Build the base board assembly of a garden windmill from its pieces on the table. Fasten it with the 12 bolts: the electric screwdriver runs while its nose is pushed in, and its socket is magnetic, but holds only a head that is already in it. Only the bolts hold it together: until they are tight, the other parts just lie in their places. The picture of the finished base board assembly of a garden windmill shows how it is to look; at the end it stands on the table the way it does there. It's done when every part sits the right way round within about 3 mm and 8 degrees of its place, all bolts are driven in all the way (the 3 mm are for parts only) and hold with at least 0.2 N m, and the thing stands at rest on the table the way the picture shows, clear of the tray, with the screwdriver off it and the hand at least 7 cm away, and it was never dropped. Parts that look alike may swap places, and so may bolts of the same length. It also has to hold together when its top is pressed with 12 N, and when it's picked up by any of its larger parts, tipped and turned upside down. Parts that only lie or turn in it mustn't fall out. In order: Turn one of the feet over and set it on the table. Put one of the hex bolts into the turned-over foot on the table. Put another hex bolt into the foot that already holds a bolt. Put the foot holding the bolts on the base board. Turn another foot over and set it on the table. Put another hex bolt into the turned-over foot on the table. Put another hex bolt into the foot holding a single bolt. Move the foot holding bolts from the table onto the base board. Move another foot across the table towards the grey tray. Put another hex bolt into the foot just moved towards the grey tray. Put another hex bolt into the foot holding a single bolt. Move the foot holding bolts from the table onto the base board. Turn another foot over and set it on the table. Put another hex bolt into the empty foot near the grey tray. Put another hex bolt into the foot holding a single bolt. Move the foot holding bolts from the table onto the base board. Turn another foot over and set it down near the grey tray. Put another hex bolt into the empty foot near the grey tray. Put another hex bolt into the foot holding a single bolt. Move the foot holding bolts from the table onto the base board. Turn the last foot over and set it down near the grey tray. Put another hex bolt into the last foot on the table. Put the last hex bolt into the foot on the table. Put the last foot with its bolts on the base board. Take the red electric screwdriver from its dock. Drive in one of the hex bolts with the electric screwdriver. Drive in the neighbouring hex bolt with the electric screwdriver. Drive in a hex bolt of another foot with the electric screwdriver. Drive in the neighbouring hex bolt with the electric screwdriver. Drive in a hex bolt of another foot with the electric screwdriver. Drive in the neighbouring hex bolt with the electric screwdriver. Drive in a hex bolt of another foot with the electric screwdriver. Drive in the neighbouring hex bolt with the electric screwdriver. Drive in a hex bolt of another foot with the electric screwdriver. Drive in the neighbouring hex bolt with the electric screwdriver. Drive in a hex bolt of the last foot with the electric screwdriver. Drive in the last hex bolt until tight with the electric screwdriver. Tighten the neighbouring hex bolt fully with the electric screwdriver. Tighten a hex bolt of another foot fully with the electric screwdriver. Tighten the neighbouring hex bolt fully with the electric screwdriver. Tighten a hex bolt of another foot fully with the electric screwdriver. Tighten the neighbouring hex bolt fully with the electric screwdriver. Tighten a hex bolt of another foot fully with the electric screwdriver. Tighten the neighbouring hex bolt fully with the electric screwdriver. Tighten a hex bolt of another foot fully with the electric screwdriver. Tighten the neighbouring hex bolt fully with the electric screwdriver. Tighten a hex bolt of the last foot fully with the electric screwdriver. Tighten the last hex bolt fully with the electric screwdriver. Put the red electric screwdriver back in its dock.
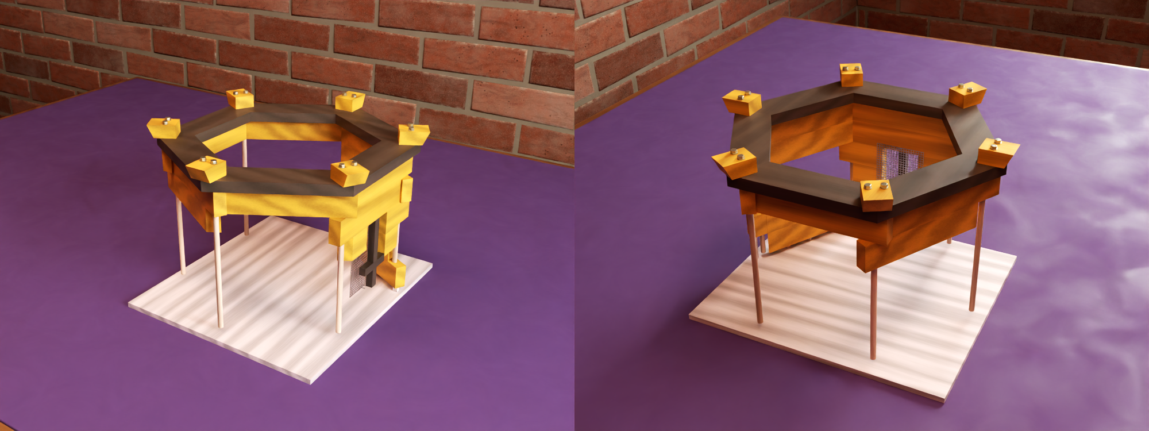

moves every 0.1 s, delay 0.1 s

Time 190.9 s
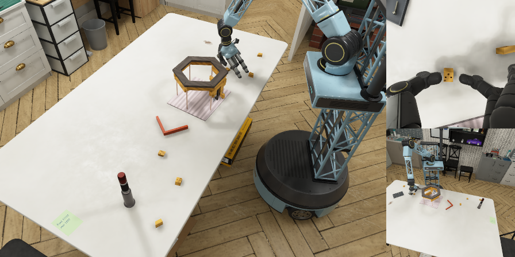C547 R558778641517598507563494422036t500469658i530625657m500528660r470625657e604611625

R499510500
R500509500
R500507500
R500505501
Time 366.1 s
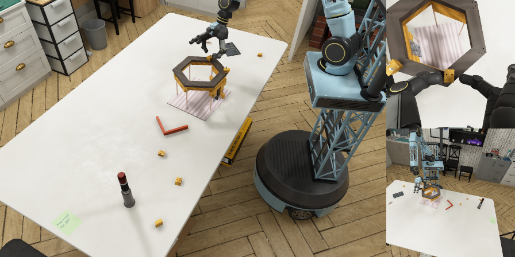C547 R524729603470593478433495574036t500469658i530624657m500529660r470625657e623582599

R500500498512500487500e482499471
R500499498513500486500e481501473
R499499499513501487500
R500500499512501488500
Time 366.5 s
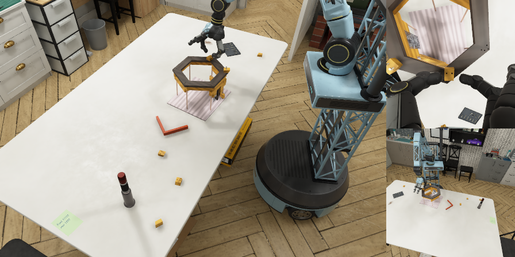C547 R524729603486599494432495573036t500469658i530624657m500529660r470625657e616581588

R500500499509500491500
hold
hold
hold
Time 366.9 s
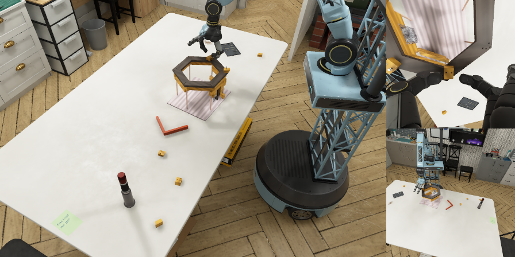C547 R524729603495600504432494573036t500469658i530624657m500529660r470625657e611582580

R501501499500500499500
hold
hold
hold
hold
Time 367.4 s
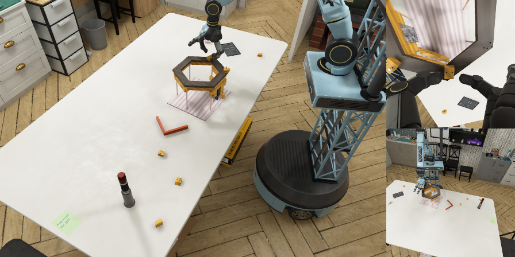C547 R524729603496600504432495573036t500469658i530624657m500529660r470625657e610583580

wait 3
R500502500
R500507500
R500510500
R500511500
R500509500
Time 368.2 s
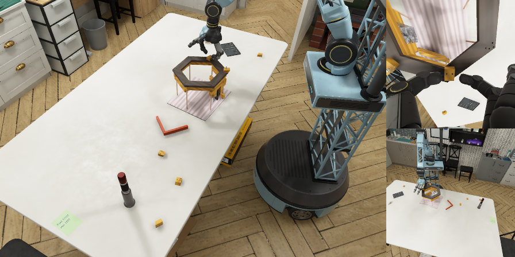C547 R524731603497600504432495573036t500469658i530624657m500529660r470625657e609584581

R500507500
R500505500
R500504500
R500503500
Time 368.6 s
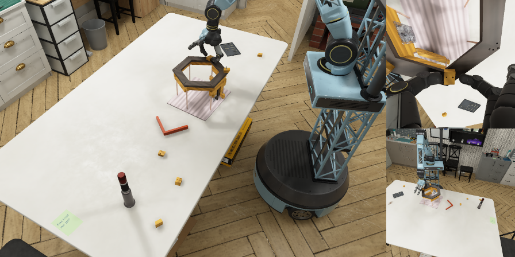C547 R524735603497600504432495573036t500469658i530624657m500529660r470625657e607585581

R500503500
hold
hold
hold
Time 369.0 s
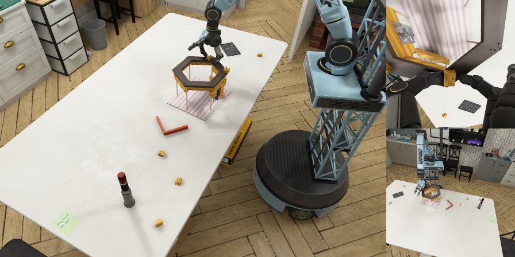C547 R524736603496600504432495573036t500469658i530624657m500529660r470625657e606585581

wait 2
Rt500501500m500499500
Rt500504500m500496500
Rt500505500m500495500
Rm500495500
Rt500503500m500495500
Rt500502500m500495500
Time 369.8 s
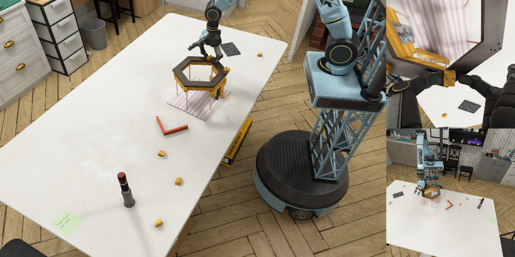C547 R524736603496600504432495573028t500473658i530624657m500524660r470625657e606585581

Rt500503500m500495500
Rt500503500m500495500
Rt500499500m500499500
Rt500500499i500497502m500498498r500497503
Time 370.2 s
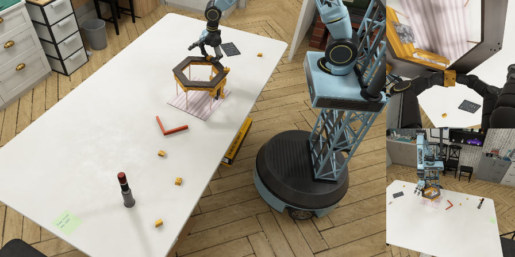C547 R524736603496600504432495573020t500476658i530624657m500519660r470625657e606585581

Rt500502499i500494505m500497498r500493506
Ri500494505m500497499r500493506
Ri500495504r500494505
Ri500494504r500494504
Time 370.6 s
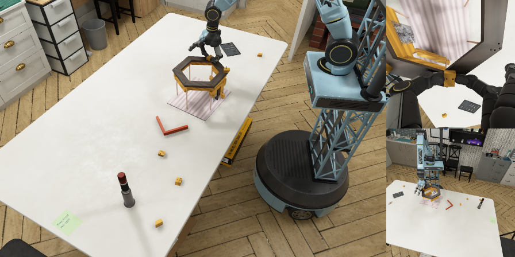C547 R524736603496600504432495573018t500476657i530620661m500517659r470620661e606585581

Ri500494504m500498500r500495504
Rr500496503
Rt500502500i500498502r500496503
Ri500498502m500497499r500498501
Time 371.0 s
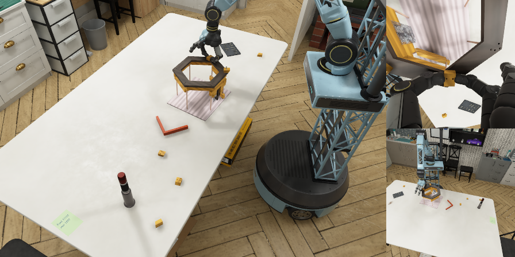C547 R524736603496600504432495573017t500477657i530613665m500517660r470613666e606585581

Ri500498502
Rr500499500
hold
Ri500499501
R501498501
